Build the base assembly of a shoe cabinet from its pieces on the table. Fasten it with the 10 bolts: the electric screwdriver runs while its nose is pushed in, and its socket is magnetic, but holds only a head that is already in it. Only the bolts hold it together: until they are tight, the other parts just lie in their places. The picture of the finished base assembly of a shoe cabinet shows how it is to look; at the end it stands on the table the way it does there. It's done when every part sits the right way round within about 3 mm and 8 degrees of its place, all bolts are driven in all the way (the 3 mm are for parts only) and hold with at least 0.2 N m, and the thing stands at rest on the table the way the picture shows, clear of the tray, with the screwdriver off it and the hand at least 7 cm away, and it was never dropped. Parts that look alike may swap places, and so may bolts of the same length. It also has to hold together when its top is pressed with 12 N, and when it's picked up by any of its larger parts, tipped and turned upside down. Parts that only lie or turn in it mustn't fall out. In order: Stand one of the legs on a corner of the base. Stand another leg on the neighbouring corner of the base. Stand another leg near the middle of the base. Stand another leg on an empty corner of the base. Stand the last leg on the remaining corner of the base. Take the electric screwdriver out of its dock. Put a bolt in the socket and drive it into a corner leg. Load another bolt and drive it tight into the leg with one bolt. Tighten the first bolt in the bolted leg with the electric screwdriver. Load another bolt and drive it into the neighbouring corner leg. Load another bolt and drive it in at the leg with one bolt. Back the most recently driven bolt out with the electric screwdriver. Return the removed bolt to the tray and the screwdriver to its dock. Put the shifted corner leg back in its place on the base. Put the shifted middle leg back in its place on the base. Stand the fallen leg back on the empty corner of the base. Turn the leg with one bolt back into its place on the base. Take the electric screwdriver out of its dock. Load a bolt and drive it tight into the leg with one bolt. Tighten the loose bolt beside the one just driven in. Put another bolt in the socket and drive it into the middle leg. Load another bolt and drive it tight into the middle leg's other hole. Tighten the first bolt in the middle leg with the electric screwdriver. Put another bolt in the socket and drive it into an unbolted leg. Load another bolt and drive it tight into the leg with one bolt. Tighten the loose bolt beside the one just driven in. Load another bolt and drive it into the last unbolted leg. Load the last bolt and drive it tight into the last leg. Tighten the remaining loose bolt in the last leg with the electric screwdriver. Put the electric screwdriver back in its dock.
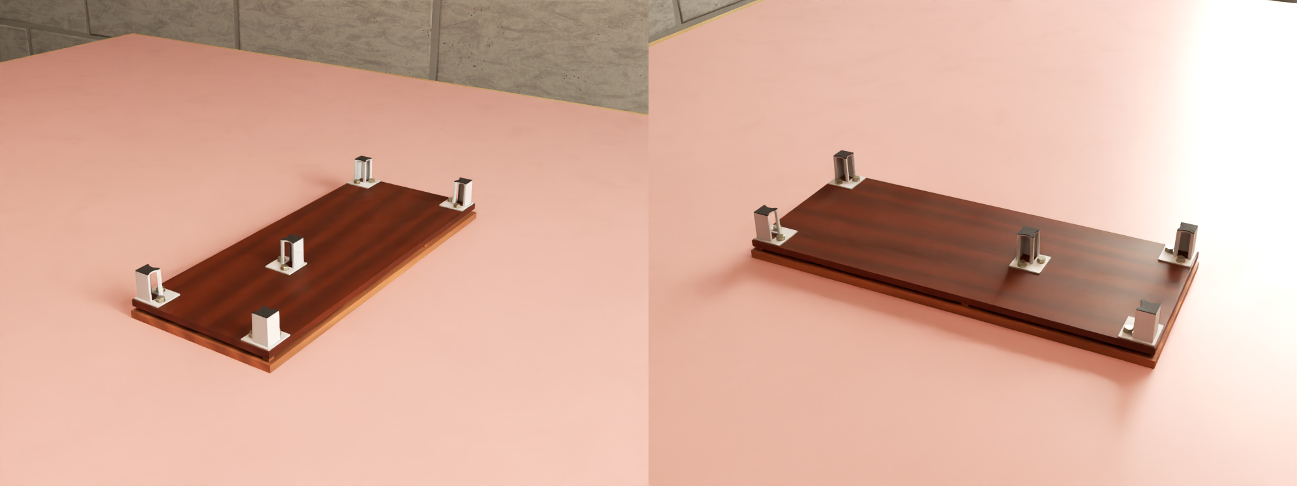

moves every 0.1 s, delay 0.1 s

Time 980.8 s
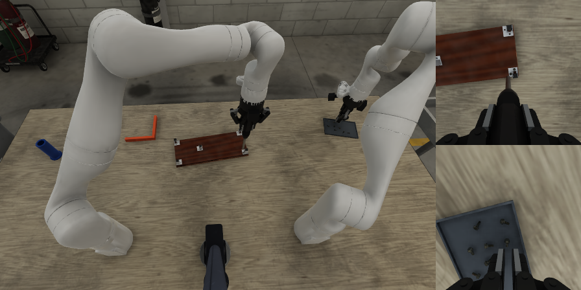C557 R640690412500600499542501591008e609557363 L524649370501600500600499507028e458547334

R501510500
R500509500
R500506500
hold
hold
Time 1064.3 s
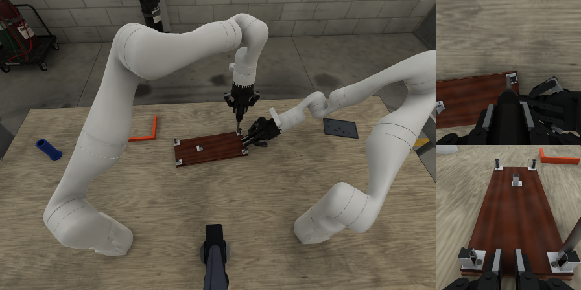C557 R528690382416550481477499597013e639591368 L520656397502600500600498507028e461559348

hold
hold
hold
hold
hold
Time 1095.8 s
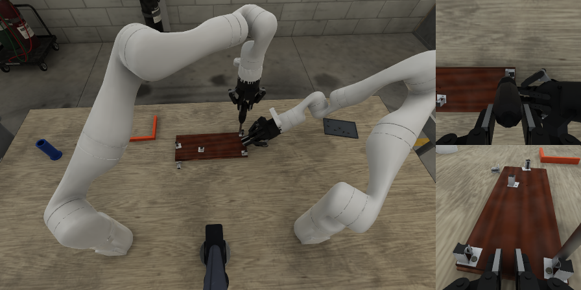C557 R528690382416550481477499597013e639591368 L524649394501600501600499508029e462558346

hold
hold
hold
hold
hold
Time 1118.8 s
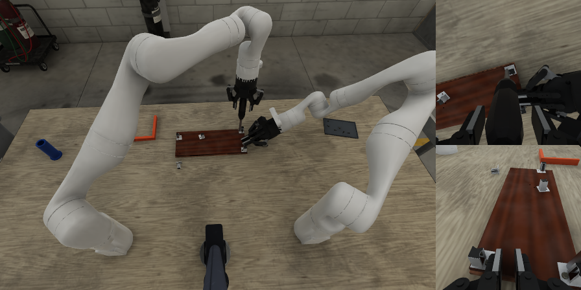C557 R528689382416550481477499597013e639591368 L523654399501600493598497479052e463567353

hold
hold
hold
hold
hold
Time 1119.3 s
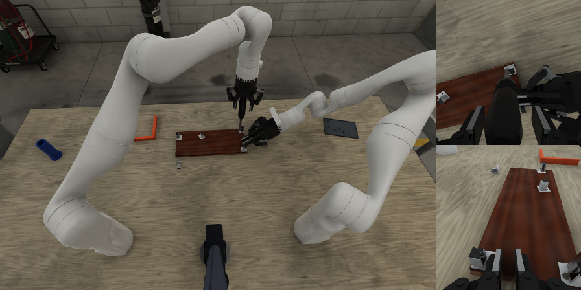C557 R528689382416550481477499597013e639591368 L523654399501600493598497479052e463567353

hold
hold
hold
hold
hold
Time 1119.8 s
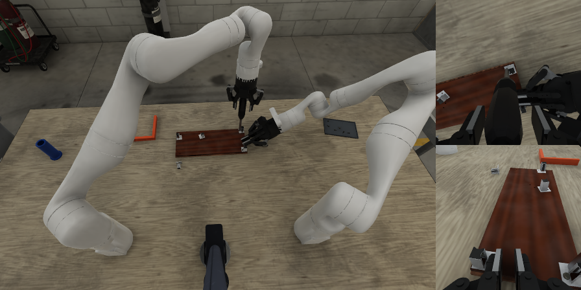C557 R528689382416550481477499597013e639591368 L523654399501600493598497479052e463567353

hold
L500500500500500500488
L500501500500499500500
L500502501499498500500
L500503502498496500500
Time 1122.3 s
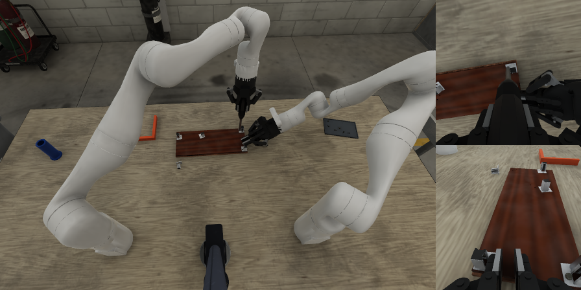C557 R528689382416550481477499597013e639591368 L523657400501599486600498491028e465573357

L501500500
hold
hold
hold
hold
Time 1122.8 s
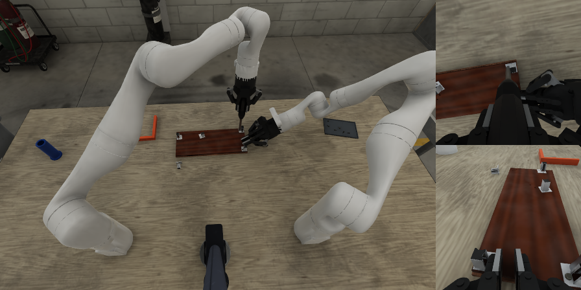C557 R528689382416550481477499597013e639591368 L523657400501599487600498491028e465574357

hold
hold
hold
hold
hold
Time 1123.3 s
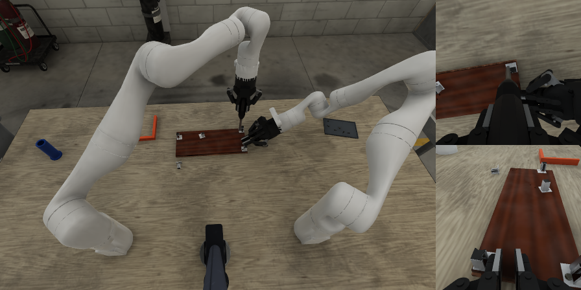C557 R528689382416550481477499597013e639591368 L523657400501599486600498491028e465574357

hold
hold
L501499501
hold
hold
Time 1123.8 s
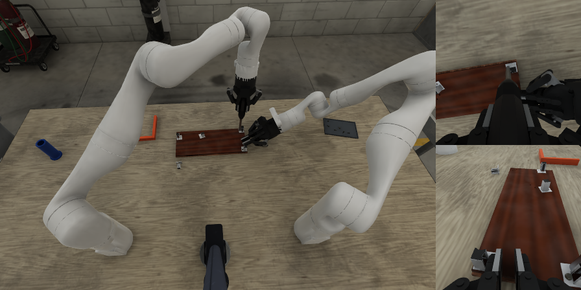C557 R528689382416550481477499597013e639591368 L523657400501599486600498491028e465574357

hold
hold
hold
hold
hold
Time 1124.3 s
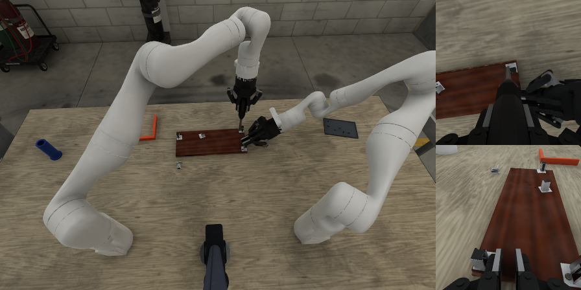C557 R528689382416550481477499597013e639591368 L523657400501599487600498491028e466574357

hold
L500500501
hold
hold
hold
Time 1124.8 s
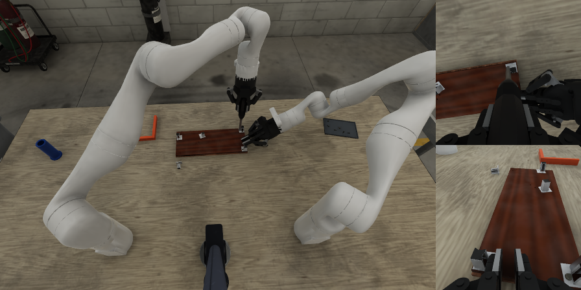C557 R528689382416550481477499597013e639591368 L523657400501599486600498491028e465574357

hold
hold
hold
hold
hold
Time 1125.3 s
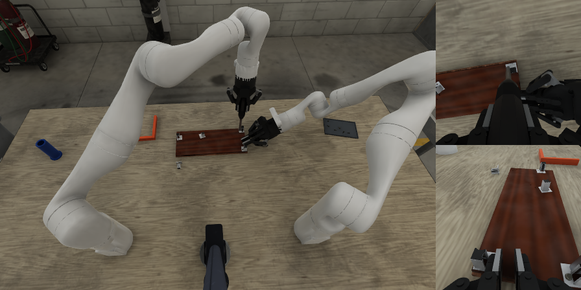C557 R528689382416550481477499597013e639591368 L523657400501599487600498491028e465574357

hold
hold
hold
hold
hold
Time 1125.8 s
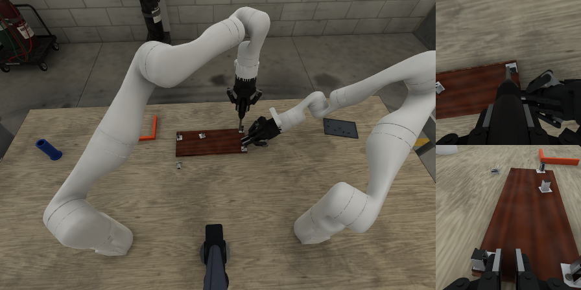C557 R528689382416550481477499597013e639591368 L523657400501599486600498491028e465574357

L501499501
hold
hold
hold
hold
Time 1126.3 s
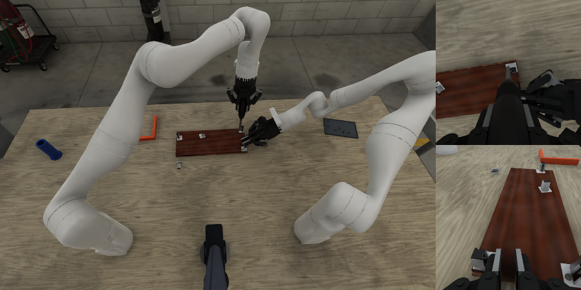C557 R528689382416550481477499597013e639591368 L523657400501599486600498491028e465574357

hold
hold
L501501501
L501499501
hold
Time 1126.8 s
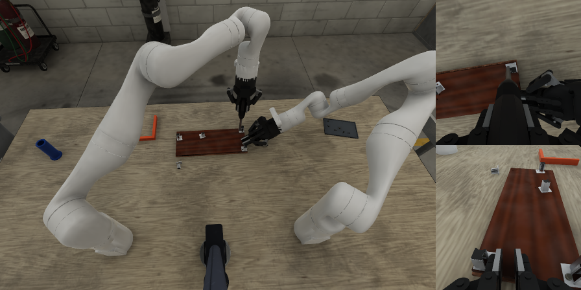C557 R528689382416550481477499597013e639591368 L523657400501599486600498491028e465574357

hold
hold
hold
hold
hold
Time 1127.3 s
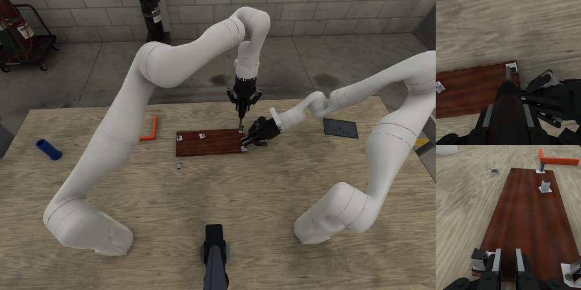C557 R528689382416550481477499597013e639591368 L523657400501599486600498491028e465574357

hold
hold
hold
L500499501
hold
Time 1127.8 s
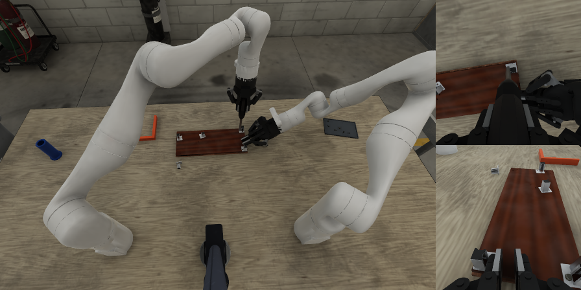C557 R528689382416550481477499597013e639591368 L523657400501599487600498491028e465574357

L500500501
hold
L500499500
hold
hold
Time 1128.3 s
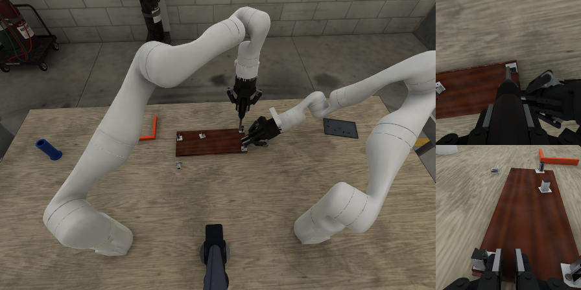C557 R528689382416550481477499597013e639591368 L523657400501599487600498491028e465574357

hold
hold
hold
hold
hold
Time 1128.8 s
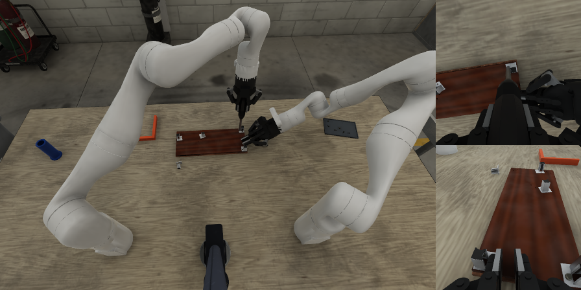C557 R528689382416550481477499597013e639591368 L523657400501599487600498491028e465573357

L501500501
hold
hold
hold
hold
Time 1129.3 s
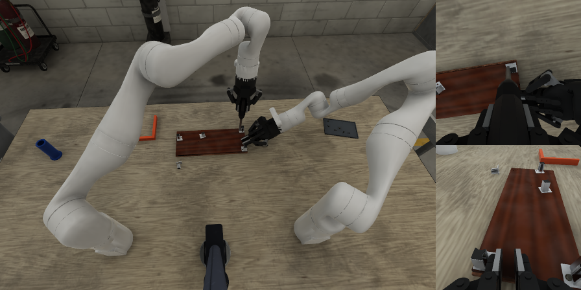C557 R528689382416550481477499597013e639591368 L523657400501599487600498491028e465574357

hold
hold
hold
hold
hold
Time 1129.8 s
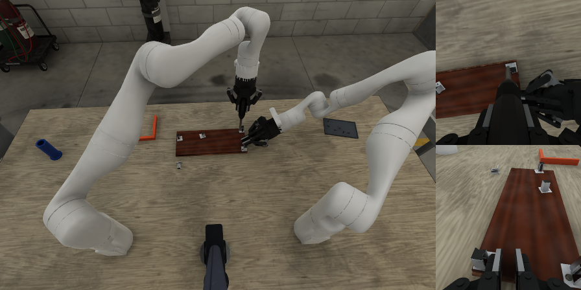C557 R528689382416550481477499597013e639591368 L523657400501599487600498491028e465574357

hold
L500500501
L500499501
hold
hold
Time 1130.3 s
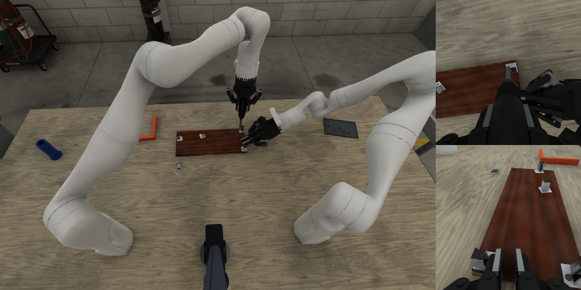C557 R528689382416550481477499597013e639591368 L523657400501599487600498491028e465574357

hold
hold
hold
hold
L501499501502500499500
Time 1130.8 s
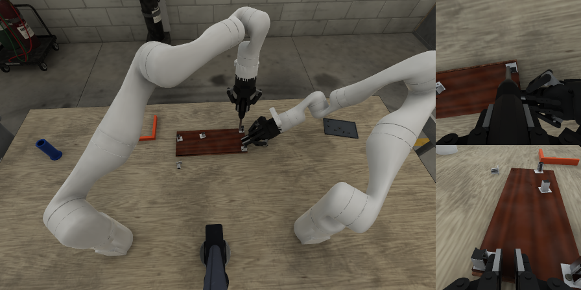C557 R528689382416550481477499597013e639591368 L523657400501599486600498491028e465574357

R500499500
R500497500
R500496501500501500500
R501498504500503500500
R502500507500505499500
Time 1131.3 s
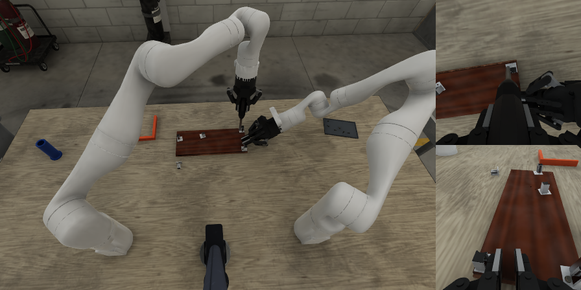C557 R528688382415550481478499598013e639590368 L523657400501599487600497491028e465573357

R502500507500506499500
R502500507500506500500 L501500500502500500500
R502500507500505500500
R501501506500504500500 L500499500
R500503503
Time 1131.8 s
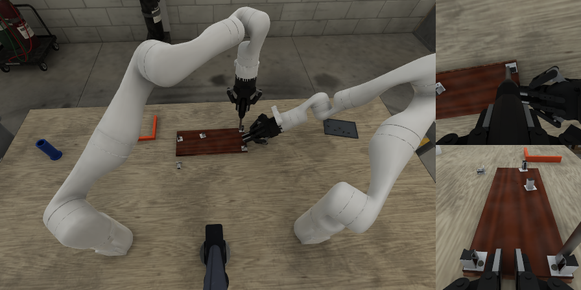C557 R529688386414551490488500599013e642591365 L523657400501599488600498491028e465572356

R500506501 L500499499
R499506500 L500500499502500500500
R500505500 L500499499
L500499498
hold
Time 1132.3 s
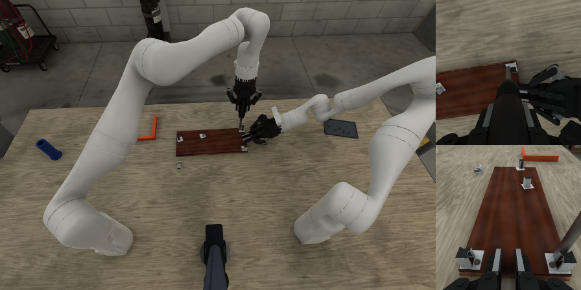C557 R529690386414550490489499599013e643593365 L523657400502599489600497491028e464571356

L501498498502500501500
L501498497
hold
R500505500500501499500 L500499497
L500499497502500500500
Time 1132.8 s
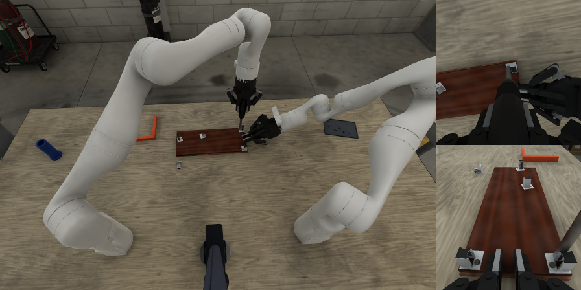C557 R529690386414550491489499599013e644593365 L523656399501599490600498492028e464570355

L500499497
hold
hold
hold
hold
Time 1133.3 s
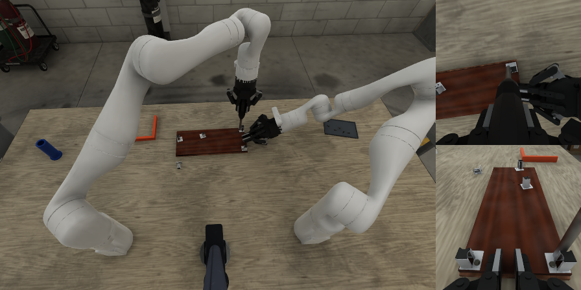C557 R529690386414550491489499599013e644593365 L523656398501600491600498492028e464569354

hold
hold
hold
hold
hold
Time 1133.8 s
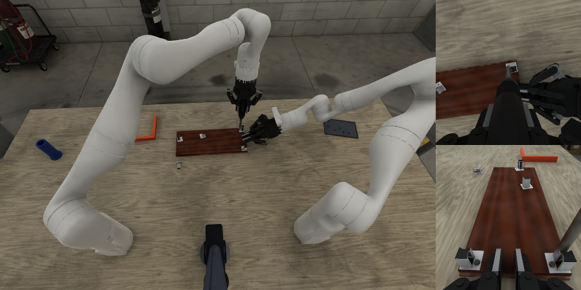C557 R529690386414550491489499599013e644593365 L523656398501600491600498492028e464569354

hold
hold
hold
hold
hold
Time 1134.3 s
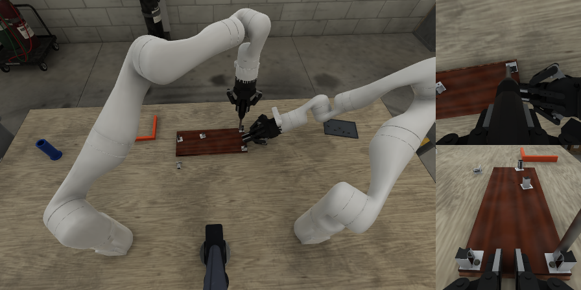C557 R529690386414550491489499599013e644593365 L523656398501600490600498492028e464569354

hold
hold
hold
hold
hold
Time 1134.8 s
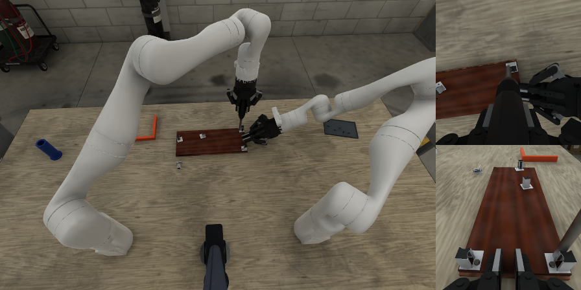C557 R529690386414550491489499599013e644593365 L523656398501600490600498492028e464569354

hold
hold
hold
hold
hold
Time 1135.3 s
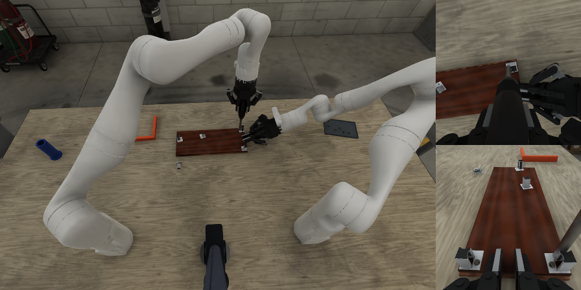C557 R529690386414550491489499599013e644593365 L523656398501600490600498492028e464569354

hold
hold
hold
hold
L501500499500500501500
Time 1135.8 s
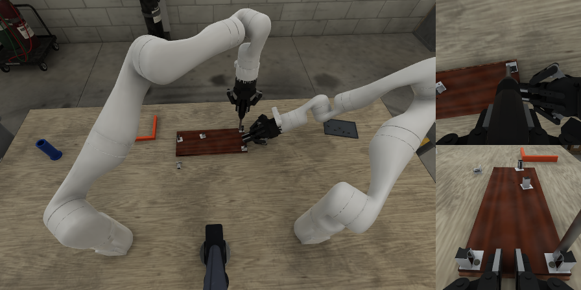C557 R529690386414550491489499599013e644593365 L523656398501600491600498492028e464569354

hold
L500500499
hold
hold
hold
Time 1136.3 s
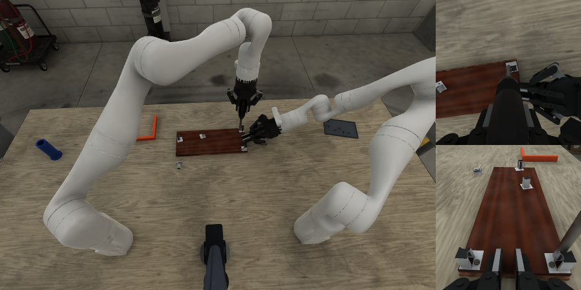C557 R529690386414550491489499599013e644593365 L523656398501600490600499492028e464569354

hold
hold
hold
hold
L500501500
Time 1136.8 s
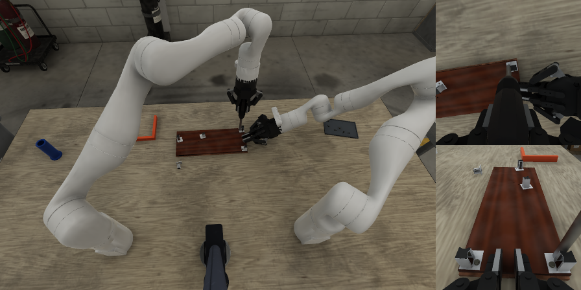C557 R529690386414550491489499599013e644593365 L523656398500599490600499492028e464570354

hold
hold
hold
hold
L500501500
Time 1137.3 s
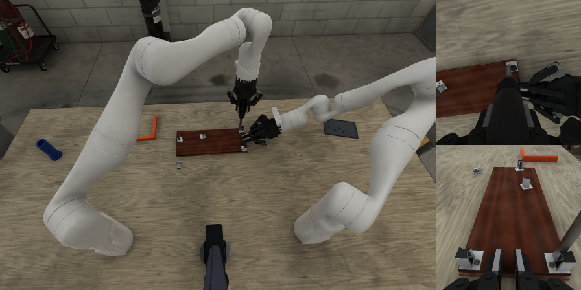C557 R529690386414550491489499599013e644593365 L523656398500599490600499492028e465570354

hold
hold
hold
hold
hold
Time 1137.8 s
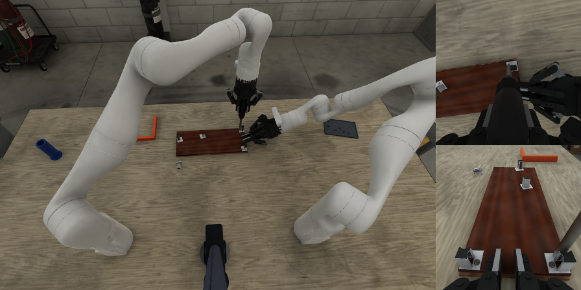C557 R529690386414550491489499599013e644593365 L523656398500599490600499492028e465570354

hold
hold
hold
L500501500501500500514
hold
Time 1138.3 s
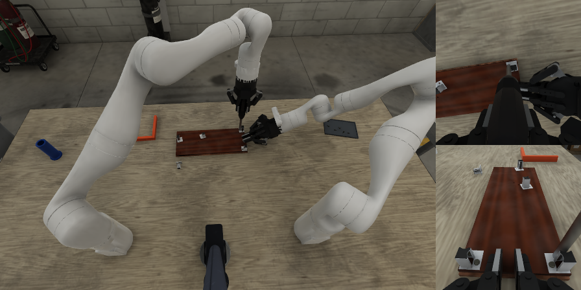C557 R529690386414550491489499599013e644593365 L523656398500599490600499492028e464570354

hold
hold
hold
hold
hold
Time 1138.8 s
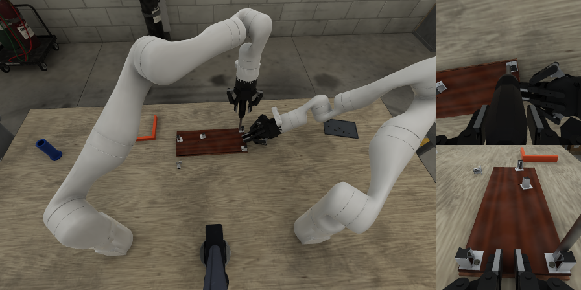C557 R529690386414550491489499599013e644593365 L523656398500600491600499492042e464569354

hold
hold
hold
hold
hold
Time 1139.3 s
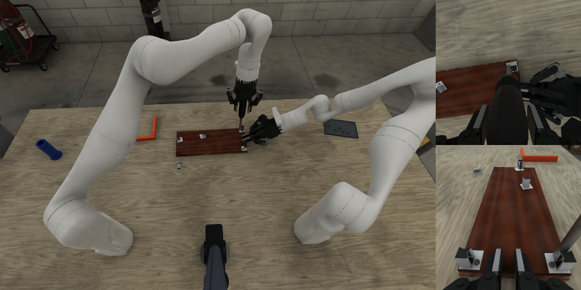C557 R529690386414550491489499599013e644593365 L523656398500600491600499492042e464569354

hold
hold
hold
hold
hold
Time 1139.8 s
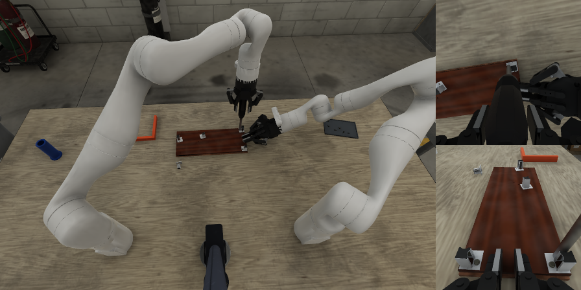C557 R529690386414550491489499599013e644593365 L523656398500600491600499492042e464569354

hold
hold
hold
hold
hold
